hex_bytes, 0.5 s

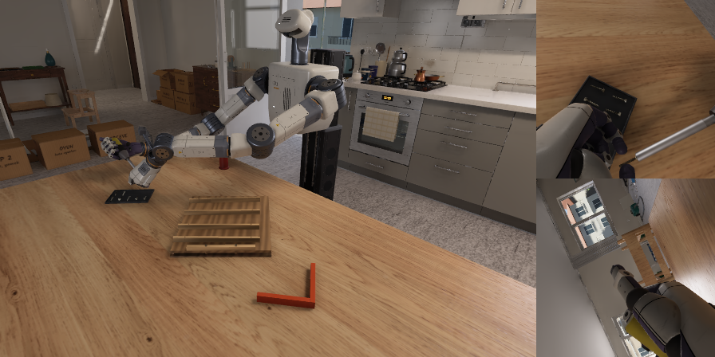R -611 377 1146, -27 -75 -60, -84 49 -23, 0, tips 69 94 79, 22 53 91, 5 45 86, -11 42 81, -29 47 76. L -465 515 1073, -21 65 73, 72 -41 57, 4, tips 17 -34 106, 18 -62 108, 6 -44 68, -10 -42 60, -22 -41 53. Base. Camera 564, 1 43 90, 100 -1 0

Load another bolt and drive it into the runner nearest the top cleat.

800800800800800800FFF8008008008008008008008008008008008008008008007F78007F5800800800F4A8008008007FE80E7F980080682780281A842806807816800800800
